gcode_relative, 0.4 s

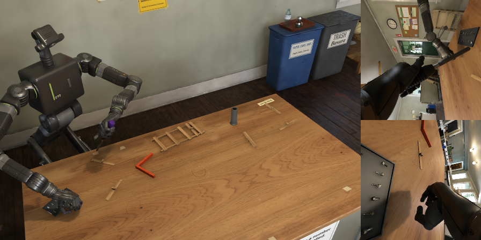R 588 -413 794, 43 -25 -87, 50 87 0, 4, tips 18 33 106, 18 60 107, 6 44 74, -9 40 66, -21 39 59. L 580 -116 1024, 70 -44 -56, 28 89 -35, 0, tips 63 -97 79, 21 -38 85, 5 -30 73, -11 -28 67, -29 -45 75. Base. Camera 1589 -832 2001, -50 63 -59, 80 60 -5

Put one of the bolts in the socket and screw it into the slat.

T1 G91 G1 X-21.6 Y-0.2 Z-2.1 A2.1 B4.5 C5.3 S3.1
T2 G91 G1 X-0.1 Y0.2 Z-0.3
